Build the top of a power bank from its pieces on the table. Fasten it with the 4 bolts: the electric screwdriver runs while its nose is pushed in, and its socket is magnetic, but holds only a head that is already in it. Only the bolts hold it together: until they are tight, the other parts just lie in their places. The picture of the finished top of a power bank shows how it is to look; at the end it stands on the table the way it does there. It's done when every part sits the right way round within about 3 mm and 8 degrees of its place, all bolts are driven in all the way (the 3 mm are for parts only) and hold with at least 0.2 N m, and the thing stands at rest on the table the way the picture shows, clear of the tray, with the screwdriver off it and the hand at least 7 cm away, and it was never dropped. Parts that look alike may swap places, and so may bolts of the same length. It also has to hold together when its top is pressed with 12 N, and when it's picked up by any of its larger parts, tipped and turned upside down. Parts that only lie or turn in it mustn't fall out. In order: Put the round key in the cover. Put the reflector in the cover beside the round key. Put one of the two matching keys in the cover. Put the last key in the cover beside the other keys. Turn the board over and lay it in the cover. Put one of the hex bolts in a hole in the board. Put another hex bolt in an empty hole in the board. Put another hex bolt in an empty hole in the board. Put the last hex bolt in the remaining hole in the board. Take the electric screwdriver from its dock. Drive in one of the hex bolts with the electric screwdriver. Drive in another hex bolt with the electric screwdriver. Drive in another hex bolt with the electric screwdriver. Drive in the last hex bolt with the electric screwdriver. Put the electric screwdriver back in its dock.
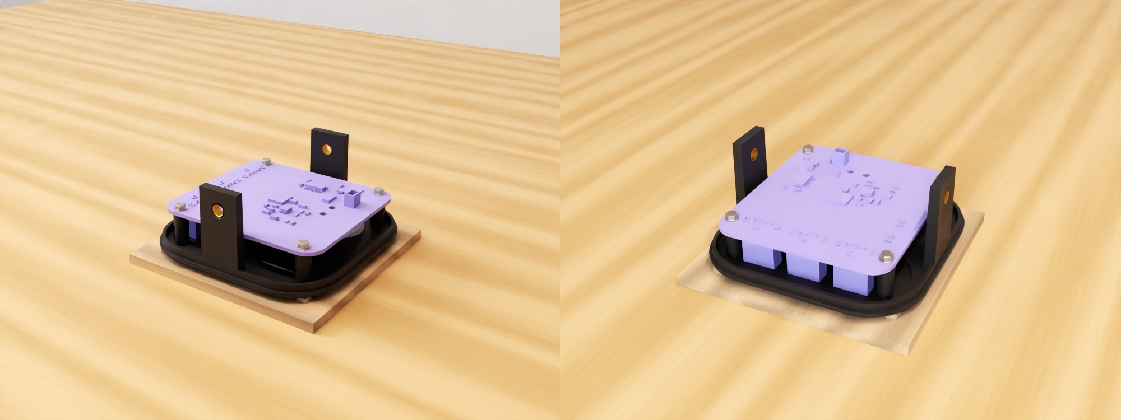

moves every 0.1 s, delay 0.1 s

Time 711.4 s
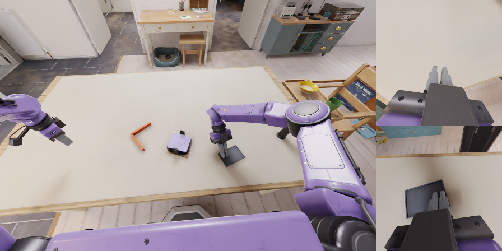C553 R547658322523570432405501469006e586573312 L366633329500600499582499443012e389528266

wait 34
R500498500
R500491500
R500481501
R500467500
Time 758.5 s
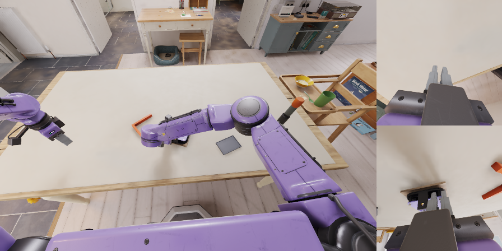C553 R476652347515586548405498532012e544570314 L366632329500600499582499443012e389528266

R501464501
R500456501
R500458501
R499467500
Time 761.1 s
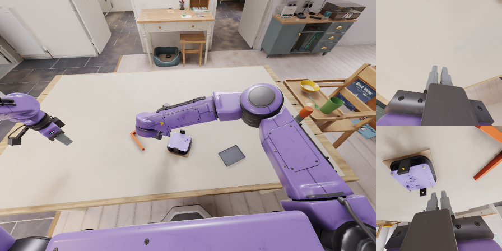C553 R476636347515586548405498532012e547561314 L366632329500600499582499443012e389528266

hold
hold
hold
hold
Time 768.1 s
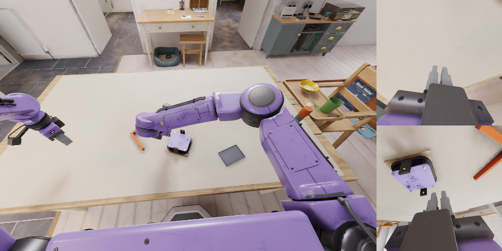C553 R476636347515586548405498532017e547560314 L366632329500600499582499443012e389528266

R530491502498505504500
R544489504497508505505
R557488505496510507500
R566486505496512507504
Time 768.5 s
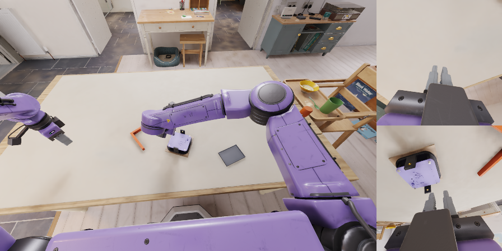C553 R483633348514587546407496536022e554559315 L366632329500600499582499443012e389528266

R571485504495513508500
R573484503495514508505
R573484503495515508500
R573483504495515507504
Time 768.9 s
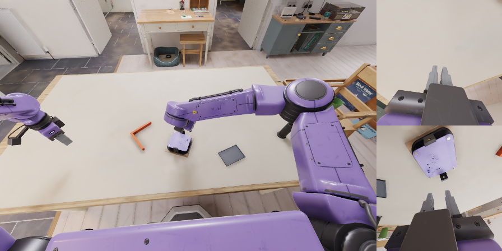C553 R505629349512591540413489549031e581557312 L366632329500600499582499443012e389528266

R573482505495515507500
R574480505494514507505
R574480504494514507500
R574480502494515506504
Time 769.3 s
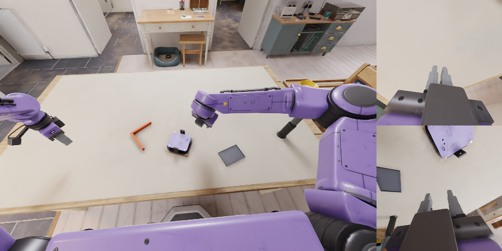C553 R526623350510594534423486562040e601556303 L366632329500600499582499443012e389528266

R574481501494515506500
R573481501494515506505
R573481502494515506500
R573480503494515505504
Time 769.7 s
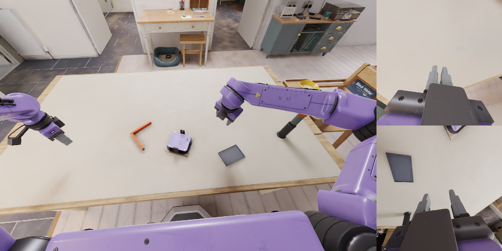C553 R545618351508596528432485572049e613557293 L366632329500600499582499443012e389528266

R574482503494515505500
R574483504494515505504
R575483503494515505500
R575483503494516504500
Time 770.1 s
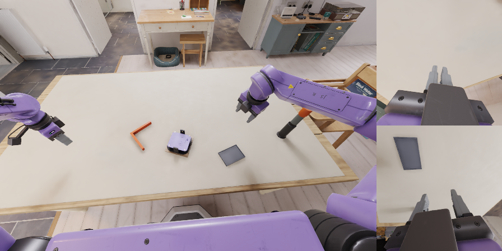C553 R567613351506597522445485582057e623558280 L366632329500600499582499443012e389528266

R575483503494516504500
R575485502493516504500
R574484503493515504500
R574481504493515503504
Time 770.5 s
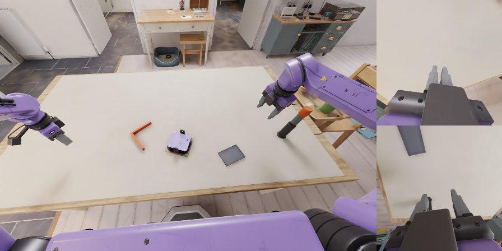C553 R589608352504599515459488591057e628561271 L366632329500600499582499443012e389528266

R574479505494515503500
R574478504494516502497
R573478505494516502500
R571480506493515502500
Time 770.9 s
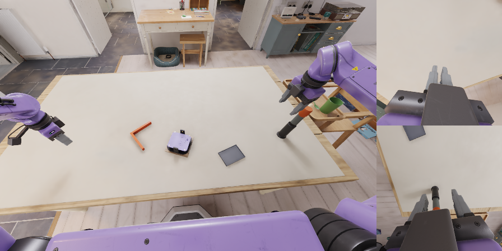C553 R610602353502600508474493596058e629561268 L366632329500600499582499443012e389528266

R563486505494513502500
R553495504495511501500
R537505502497508500500
R522513501
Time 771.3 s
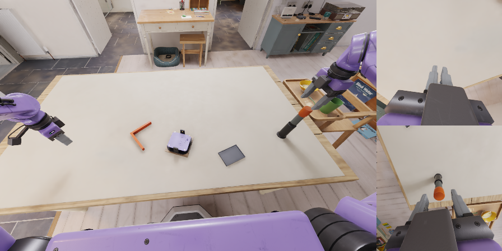C553 R630598354500600501488499599058e628558271 L366632329500600499582499443012e389528266

R510513500
hold
hold
hold
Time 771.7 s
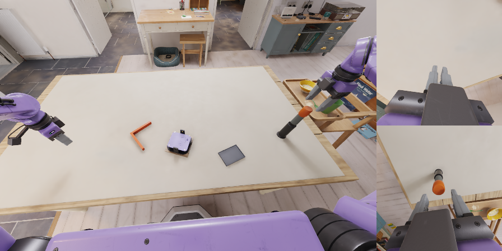C553 R635601354500600500492500600058e627559271 L366632329500600499582499443012e389528266

hold
hold
hold
hold
R500500500
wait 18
R499503500
R496508499
R494516499
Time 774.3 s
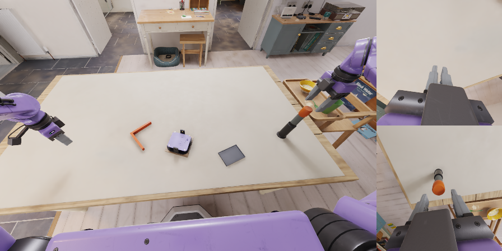C553 R635602354500600500492500600058e627559271 L366632329500600499582499443012e389528266

R495525498
R497531499
R499535499
R499534500
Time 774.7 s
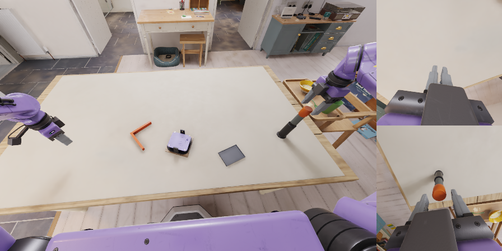C553 R634607354500600500492500600058e628561271 L366632329500600499582499443012e389528266

R499533500
R499529500
R499524500
R500517499
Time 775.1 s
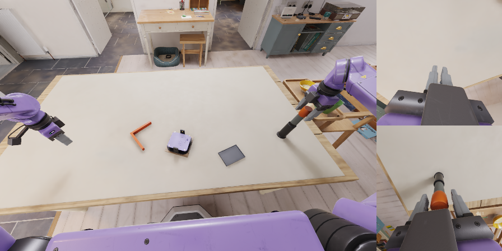C553 R633617354500600500492500600058e629563270 L366632329500600499582499443012e389528266

R500511499
hold
hold
R500501500
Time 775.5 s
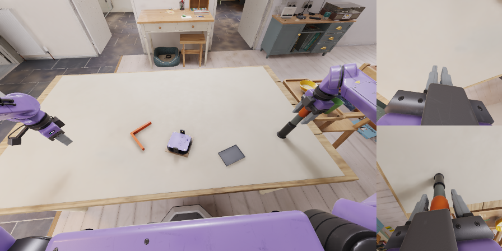C553 R633622354500600500492500600058e629564270 L366632329500600499582499443012e389528266

hold
R500500500499500500460
R500500500499500500460
R500500500499500500460
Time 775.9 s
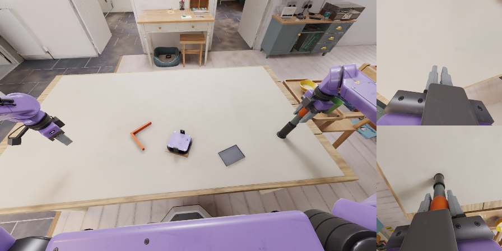C553 R633622354500600500492501600037e629564270 L366632329500600499582499443012e389528266

hold
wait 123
R500496500 L504500501500498499500
R500488500 L511500502499495497500
R500477500 L524501503498489494503
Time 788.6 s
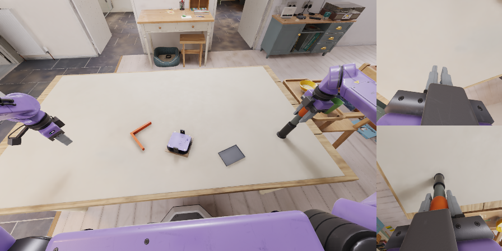C553 R633622354500600499492501600037e628564271 L367632329501600499583499444012e389528266

R501465500 L539502504496483491500
R501455499e499494500 L554503504494476488494
R500450499 L567503505492472485500
R499448500 L575503506490469484500
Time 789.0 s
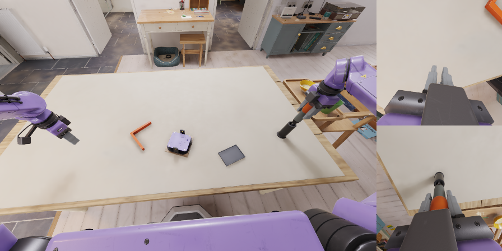C553 R634614354500600499492501600037e628562271 L376632330508600497589492456010e391527268

R497447501 L578503508488467483500
R493446502500499500500 L578504508486466483500
R486448501500498500500 L576504508484467483500
R474455501500496500500 L575503508483467484500
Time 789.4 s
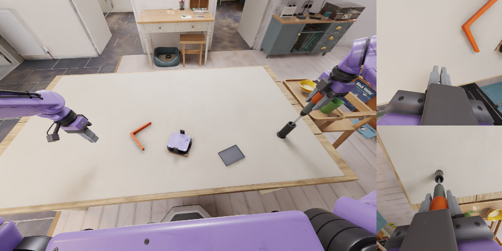C553 R633599354500600499492501600037e627559272 L398633332525596491596474488008e396527274

R458468502500493500500 L576501508481468484503
R443481503500490500500 L577500507480469485503
R432493504500488500500 L578500506478470485495
R426501503500487500500 L577501506477470486489
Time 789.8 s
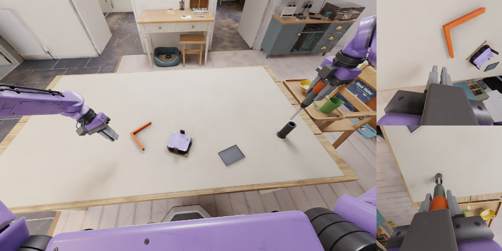C553 R621588355501600499485501599037e625554275 L423634335545588485587460530002e402529282

R423505501500487501500 L577501505475471486500
R422506499500486501500 L577500506474472486500
R423506500500486501500 L579499508473473487500
R424507501500485501500 L579498510471475487500
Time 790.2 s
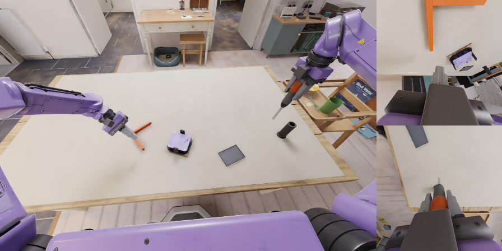C553 R599589356501600499472501596037e622553279 L446634336562576480568462563000e407534289

R424509502500485500500 L580498511470476488500
R424510501500485500500 L578498510469477488500
R422509500500485501500 L575499508469479488500
R422507499501484501500 L566502506472482490500
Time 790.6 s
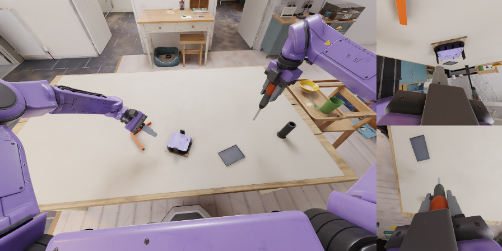C553 R577592357501600499458501591037e616551286 L469634339575562475546479586000e413542297

R422506499501484501500 L554509504477486491500
R423506499501484501500 L539517503483490494500
R423507499500484501500 L525525503489493496500
R423508498500483500500 L513529503
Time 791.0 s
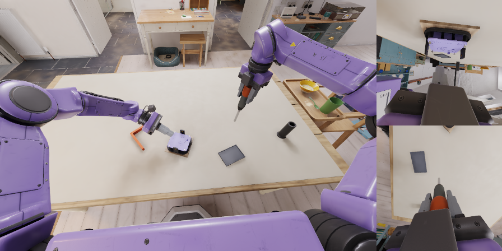C553 R554594357501600500444500583037e607550296 L485636341583549473532498595000e418551302

R423507497500483500500 L506528501
R422506495500483500500e453501529 L501523500
R422504495500483501500
R422504495500483501500 L499507500
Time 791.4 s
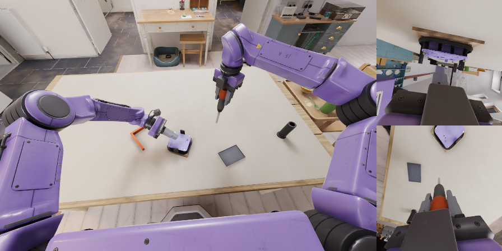C553 R532597357501600499430501572037e594549305 L488644341584547473530501595000e419557304

R423504495501483501500
R423505494501483501500
R421504493501483501500
R423506492500484501500
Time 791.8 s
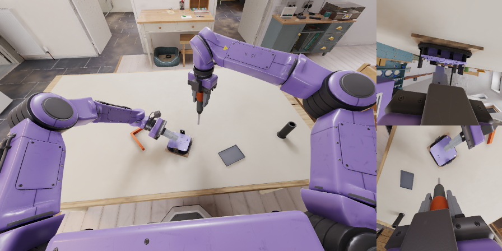C553 R509598355501600500419501558037e577549311 L488646341584547474529501596000e419558304

R430510493500486501500
R444517495500488501500
R462526498
R478530500501495501500
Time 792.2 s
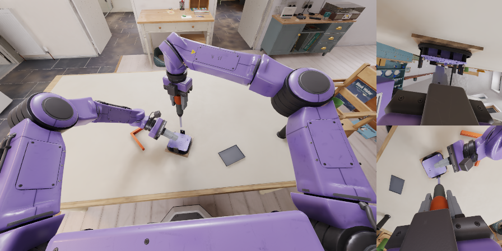C553 R491601354501600499412501547037e564550313 L488646341584547474529501596000e420558304

R490531500
R496525501
hold
hold
